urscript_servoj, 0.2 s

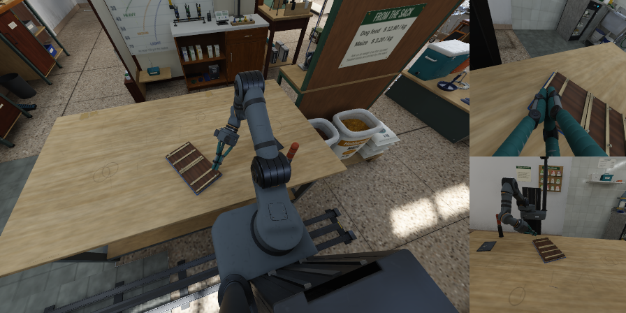R joints 12 -10 55 105 15 81 -72, 423 129 86, -54 59 -60, -6 69 72, 4. Torso joints 716. Base. Camera 8 148 778, 54 -16 -83, -29 -96 0
servoj([0.2126, -0.1809, 0.9559, 1.8278, 0.2577, 1.4131, -1.2651])
rq_move(246)
set_torso([0.716])
set_base([0.000, 0.000, 0.0000])

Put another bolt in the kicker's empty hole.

servoj([0.1982, -0.2129, 1.1295, 1.7513, 0.3295, 1.5715, -1.6711])
rq_move(254)
